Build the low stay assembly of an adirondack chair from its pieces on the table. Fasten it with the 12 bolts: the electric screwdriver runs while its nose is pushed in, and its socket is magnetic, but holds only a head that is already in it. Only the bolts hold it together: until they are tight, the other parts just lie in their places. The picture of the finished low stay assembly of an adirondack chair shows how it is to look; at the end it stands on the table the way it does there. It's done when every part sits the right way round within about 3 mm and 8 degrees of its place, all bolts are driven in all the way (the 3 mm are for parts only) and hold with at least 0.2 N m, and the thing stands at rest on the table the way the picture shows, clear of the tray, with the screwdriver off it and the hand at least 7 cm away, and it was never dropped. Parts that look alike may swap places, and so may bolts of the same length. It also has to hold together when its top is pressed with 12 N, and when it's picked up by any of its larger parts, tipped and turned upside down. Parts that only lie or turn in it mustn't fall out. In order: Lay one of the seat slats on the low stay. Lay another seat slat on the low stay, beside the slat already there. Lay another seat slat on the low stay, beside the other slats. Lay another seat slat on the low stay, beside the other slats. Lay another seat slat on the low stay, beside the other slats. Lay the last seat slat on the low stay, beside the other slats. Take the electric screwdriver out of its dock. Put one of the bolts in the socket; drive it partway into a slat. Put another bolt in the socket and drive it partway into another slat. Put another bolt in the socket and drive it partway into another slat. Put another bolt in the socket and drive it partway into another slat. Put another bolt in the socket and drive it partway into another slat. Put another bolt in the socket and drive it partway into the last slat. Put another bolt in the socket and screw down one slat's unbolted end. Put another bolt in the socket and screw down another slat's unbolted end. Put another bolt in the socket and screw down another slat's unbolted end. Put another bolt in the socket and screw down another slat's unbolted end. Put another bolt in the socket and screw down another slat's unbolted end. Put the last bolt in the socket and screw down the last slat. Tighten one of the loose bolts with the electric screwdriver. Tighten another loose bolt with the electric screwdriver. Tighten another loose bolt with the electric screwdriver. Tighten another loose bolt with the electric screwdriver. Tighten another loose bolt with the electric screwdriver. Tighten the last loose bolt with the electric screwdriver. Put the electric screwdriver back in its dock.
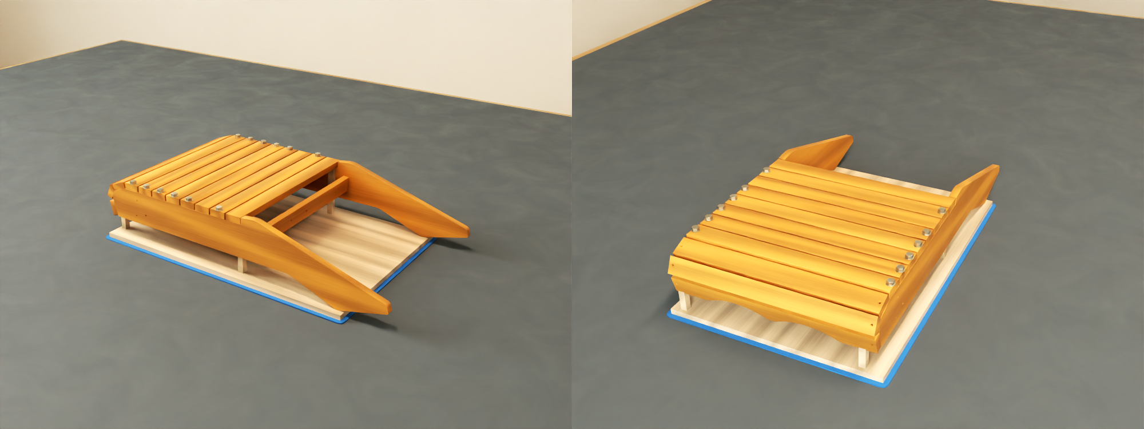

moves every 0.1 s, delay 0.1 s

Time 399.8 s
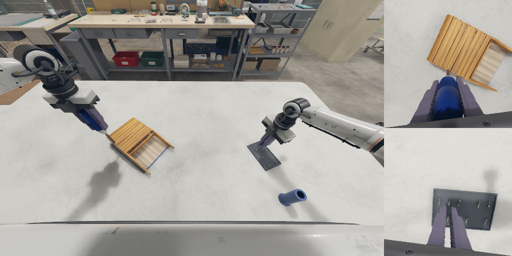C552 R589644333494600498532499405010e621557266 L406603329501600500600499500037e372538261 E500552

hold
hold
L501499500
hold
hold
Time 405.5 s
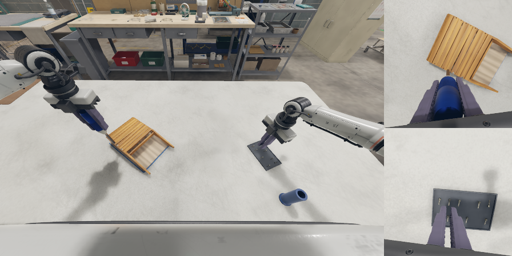C552 R589643333494600498532499405010e621556267 L406603329501600501600499500037e372542261 E500552

hold
hold
hold
hold
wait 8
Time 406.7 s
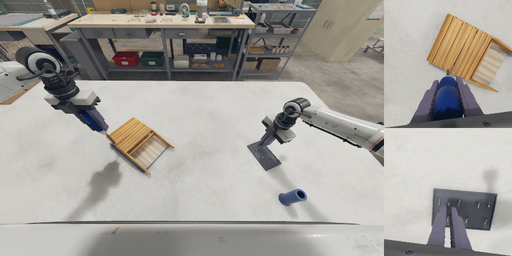C552 R589644333494600498532500405010e621556267 L406604329501600501600499500037e372544261 E500552

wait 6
L502500499
L504500497
L504500497
hold
L498499501
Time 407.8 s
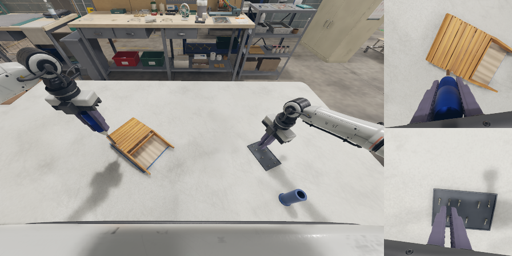C552 R589644333494600498532499405010e621556267 L407604328500600501600500500037e372544261 E500552

L495500502
hold
hold
L501500501
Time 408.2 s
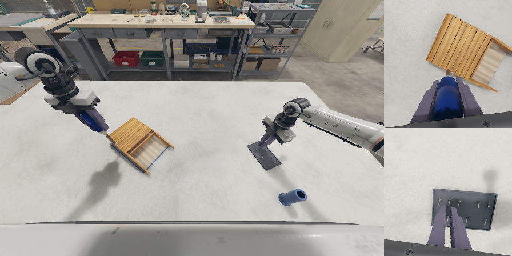C552 R589644333494600498532500405010e621556267 L406604329502600500600498500037e372544261 E500552

L504500502
hold
hold
L500500500
